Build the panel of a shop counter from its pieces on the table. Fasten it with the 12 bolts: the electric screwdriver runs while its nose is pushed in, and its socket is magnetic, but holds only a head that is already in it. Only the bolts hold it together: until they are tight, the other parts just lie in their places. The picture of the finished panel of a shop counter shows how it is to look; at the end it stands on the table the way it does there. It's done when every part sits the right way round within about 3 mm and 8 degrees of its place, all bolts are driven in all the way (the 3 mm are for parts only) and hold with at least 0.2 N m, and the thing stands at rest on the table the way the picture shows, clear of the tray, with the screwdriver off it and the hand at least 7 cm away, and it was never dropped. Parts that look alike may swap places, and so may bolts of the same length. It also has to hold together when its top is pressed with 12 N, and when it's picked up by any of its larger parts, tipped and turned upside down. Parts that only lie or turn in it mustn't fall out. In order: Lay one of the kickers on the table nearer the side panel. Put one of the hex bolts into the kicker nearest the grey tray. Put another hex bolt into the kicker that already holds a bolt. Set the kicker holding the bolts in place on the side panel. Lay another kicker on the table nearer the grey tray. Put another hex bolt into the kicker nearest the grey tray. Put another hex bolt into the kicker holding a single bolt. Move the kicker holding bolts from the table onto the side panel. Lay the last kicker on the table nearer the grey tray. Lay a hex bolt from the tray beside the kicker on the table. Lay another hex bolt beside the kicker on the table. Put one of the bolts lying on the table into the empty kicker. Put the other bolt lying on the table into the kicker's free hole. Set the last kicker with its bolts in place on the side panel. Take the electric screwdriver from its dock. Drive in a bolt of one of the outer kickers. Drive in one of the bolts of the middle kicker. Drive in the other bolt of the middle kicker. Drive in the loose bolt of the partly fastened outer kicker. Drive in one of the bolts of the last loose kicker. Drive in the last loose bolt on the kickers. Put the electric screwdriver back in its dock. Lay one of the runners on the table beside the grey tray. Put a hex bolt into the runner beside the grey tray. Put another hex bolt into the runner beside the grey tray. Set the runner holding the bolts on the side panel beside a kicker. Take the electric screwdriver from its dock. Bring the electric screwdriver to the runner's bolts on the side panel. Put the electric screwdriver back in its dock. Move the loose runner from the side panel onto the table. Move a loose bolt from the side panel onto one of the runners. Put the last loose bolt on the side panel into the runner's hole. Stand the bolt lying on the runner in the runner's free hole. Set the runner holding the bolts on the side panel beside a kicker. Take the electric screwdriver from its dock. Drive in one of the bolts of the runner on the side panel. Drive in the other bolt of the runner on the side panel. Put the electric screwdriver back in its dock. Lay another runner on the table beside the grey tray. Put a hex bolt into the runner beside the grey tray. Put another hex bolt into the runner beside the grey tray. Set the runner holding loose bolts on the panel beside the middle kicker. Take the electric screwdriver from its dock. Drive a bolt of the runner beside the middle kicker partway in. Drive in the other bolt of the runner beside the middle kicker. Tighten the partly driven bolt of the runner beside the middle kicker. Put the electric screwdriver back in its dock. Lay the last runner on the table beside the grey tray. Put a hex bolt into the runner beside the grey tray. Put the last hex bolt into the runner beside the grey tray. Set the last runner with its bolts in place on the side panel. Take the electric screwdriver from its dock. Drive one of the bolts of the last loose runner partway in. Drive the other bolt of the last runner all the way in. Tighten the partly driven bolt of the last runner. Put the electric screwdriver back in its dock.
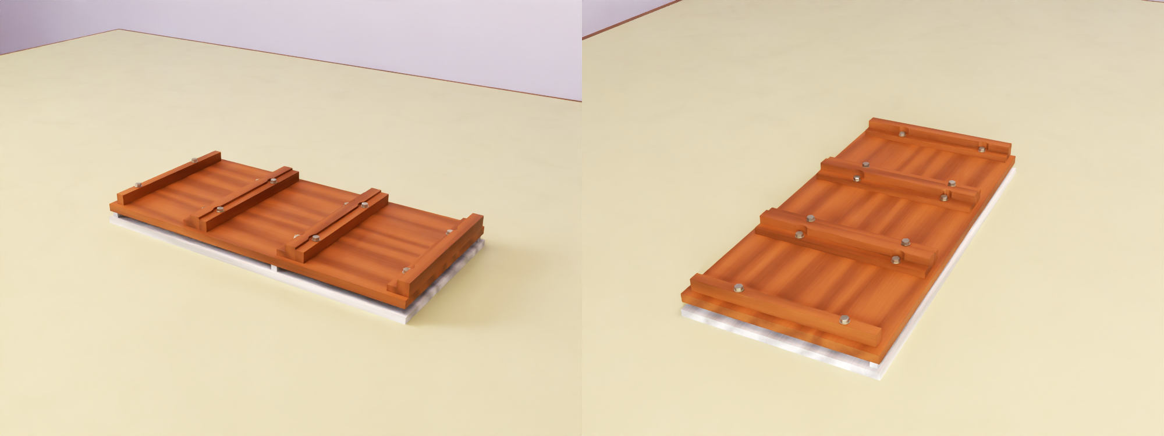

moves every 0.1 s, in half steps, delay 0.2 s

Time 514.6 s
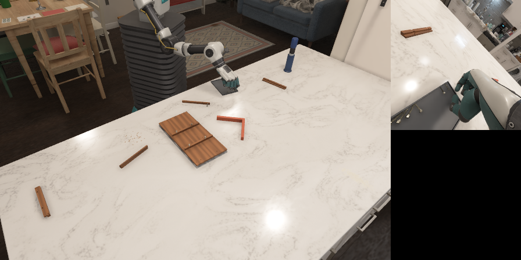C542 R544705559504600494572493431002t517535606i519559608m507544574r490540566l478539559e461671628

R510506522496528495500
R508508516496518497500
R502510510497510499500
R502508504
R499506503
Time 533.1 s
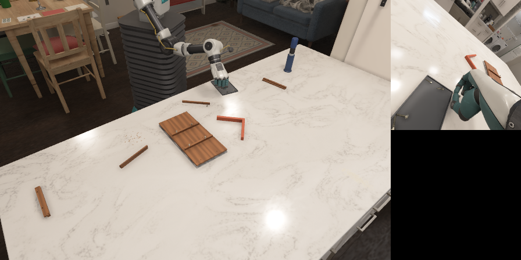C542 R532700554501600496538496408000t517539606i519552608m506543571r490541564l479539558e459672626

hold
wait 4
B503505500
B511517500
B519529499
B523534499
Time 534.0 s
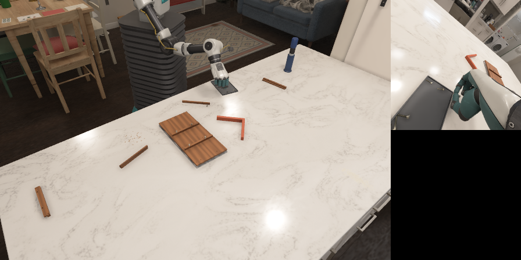C542 R535700557502600496538496408000t517539606i519552608m506543571r490541564l479539558e462672628

R507498506 B522532500
B515522500
hold
hold
hold
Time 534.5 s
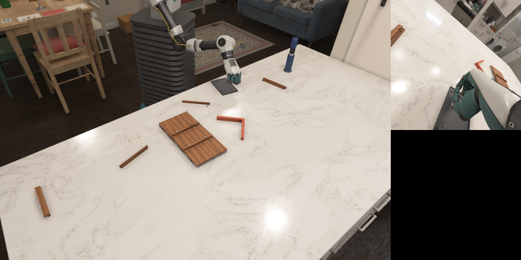C542 R548700565501600495538496408000t517539606i519552608m506543571r490541564l479539558e474672636

hold
hold
hold
hold
hold
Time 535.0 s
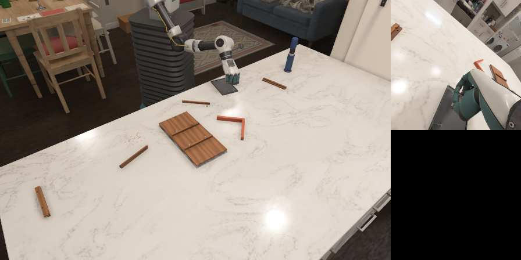C542 R547701564501600496538496408000t517539606i519552608m506543571r490541564l479539558e474672636

hold
hold
hold
hold
hold
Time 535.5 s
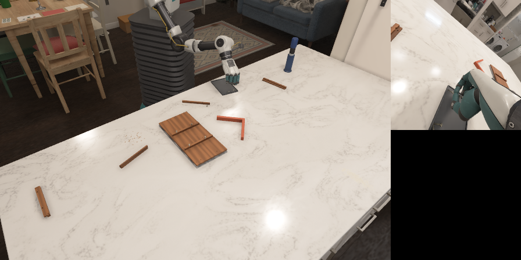C542 R547701564501600496538496408000t517539606i519552608m506543571r490541564l479539558e474672636

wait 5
R499498503
R501504502
R502512504
R503520505499500498500
R501522506
R500522504
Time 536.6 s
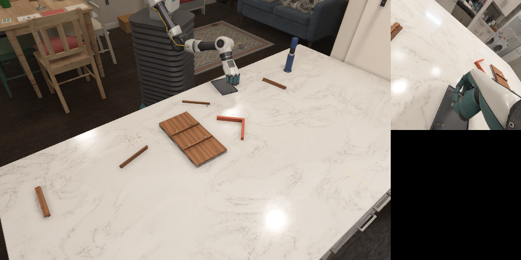C542 R547703564501600496538496408000t517539606i519552608m506543571r490541564l479539558e474672637

R502514504
R499512503
R499508503
R498506501
R498502501
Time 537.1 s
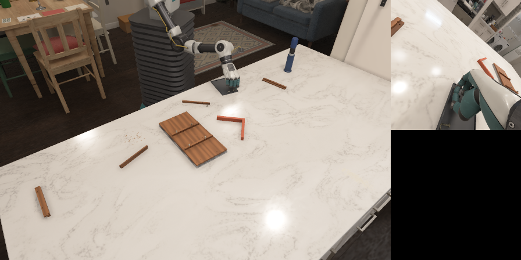C542 R547708565502600496538495408000t517539606i519552608m506543571r490541564l479539558e473673638

hold
hold
hold
hold
hold
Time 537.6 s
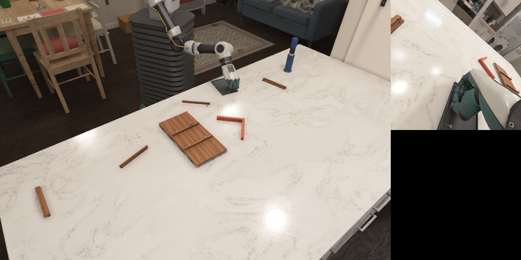C542 R547709565502600496538495408000t517539606i519552608m506543571r490541564l479539558e473673638

hold
hold
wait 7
Rt500499500i500501500
Rt500497500i500503500
Rt500495500i499505500
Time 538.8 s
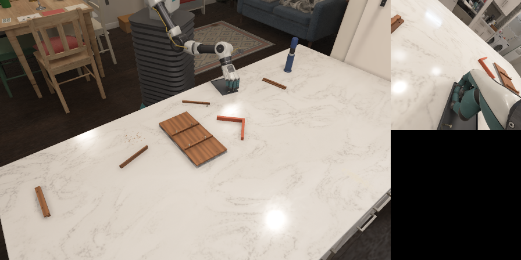C542 R547709565502600496538495408000t517539606i519552608m506543571r490541564l479539558e473673638

Rt500498500
hold
hold
Ri500501500
R499492503
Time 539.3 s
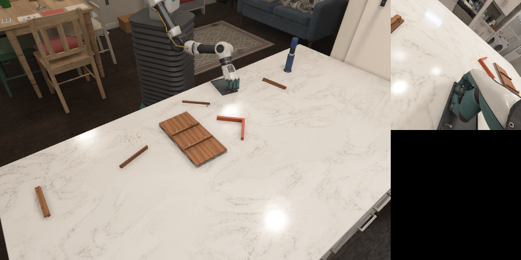C542 R547709565502600496538495408000t517536606i519557608m506543572r490541564l479539558e473673638

R499488503
R499480503i500502500
R496476502500498500500m500500501r500500501l500500501
R490472498501494502500t500499500m500500502
R482472495504488503500r500500502l500500502
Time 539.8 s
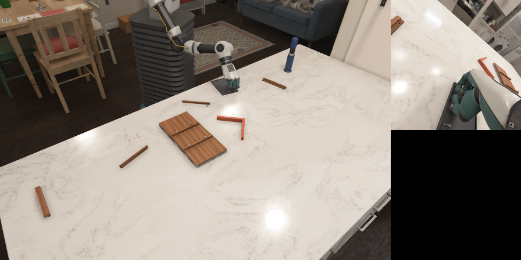C542 R547706565502600496538495408000t517536606i519558608m506543572r490541564l479539558e473673637

R476476491504482503500l500500501
R473482490505480502500m500500501r500499501
R475488494505482502500
R483490497503488501500
R491494500503492501500
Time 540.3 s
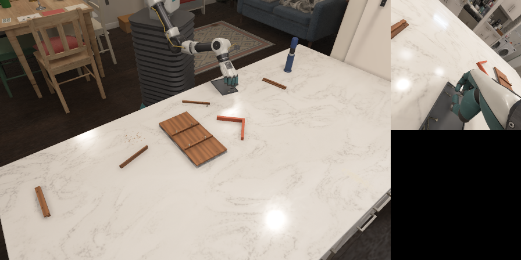C542 R542702563500600499549499413001t517535606i519559608m506543574r490540566l479539559e468673632

hold
hold
R499496503
hold
hold
hold
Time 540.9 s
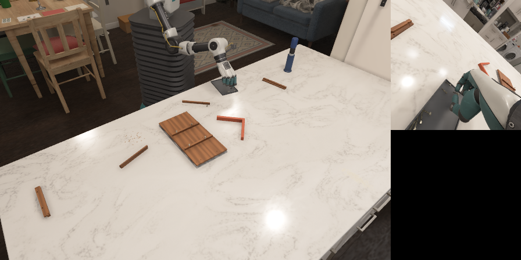C542 R541702562500600500553501415001t517535606i519559608m506543574r490540566l479539559e466673631

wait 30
R503500505497506499500
R505504506497512499500
R513512509495520498500
R519514509494526496500
R520520510494524496500
R515518508495518498500
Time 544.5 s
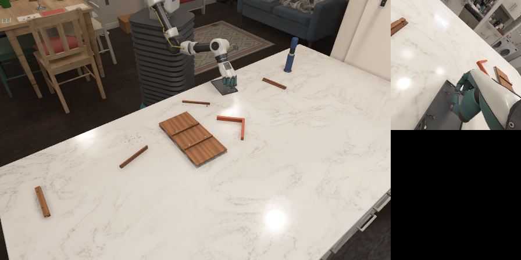C542 R543704563501600498542498409001t517535606i519559608m506543574r490540566l479539559e470674635

R507516506496510500500
R503512505
R499508503500502500500
hold
R499502503
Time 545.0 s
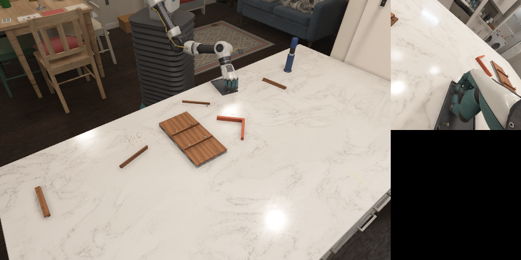C542 R546708564502600495534495406001t517535606i519559607m506543574r490540566l479539559e472674638

Rt500501500i499499500
Rt500504500i500496500
hold
Rt500503500i500496500
Rt500502500i500496500
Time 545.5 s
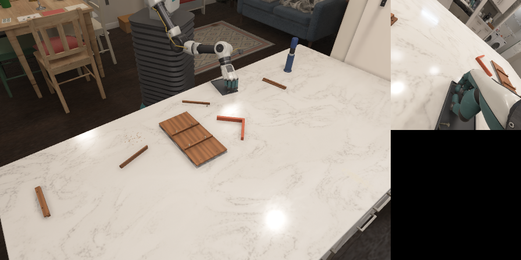C542 R546708564502600495534495406000t517538606i519556607m506543574r490540566l479539559e473674638

Rt500503500i500496500
Rt500503500i500496500
Rt500499500i500500501
Rt500502498i500498499m500500499r500500499l500500499
Rt501503498m500500497r500500497l500500497
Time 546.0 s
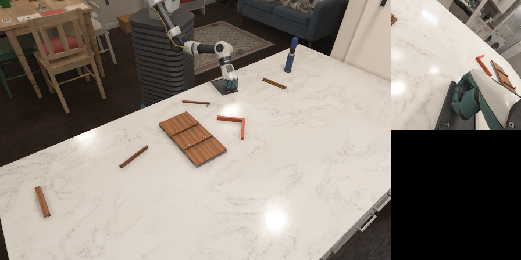C542 R546708564502600495534495406000t517540607i519552607m506543574r490540566l479539559e473674638

Rm500500497
Ri500498500m500500497r500500497l500500497
Rm500500497r500500497l500501498
Rm500500497l500501498
Rm500500497r500501498l500501498
hold
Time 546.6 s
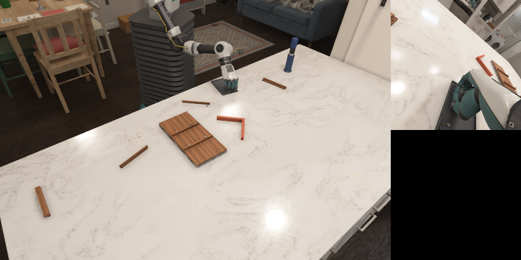C542 R546709564502600495534495406000t518540606i519551606m506543569r490540562l479540555e473674638

Rm500501498r500501499
Rr499501499
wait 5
Ri500499500
Rt500500499i500501500m500500502r500500502l501500502
Rt500497500i499505501m500499504r500499505l501498503
Rt500495500i499507501m500500503r500500504l501498504
Ri499507502m500500502r500501503
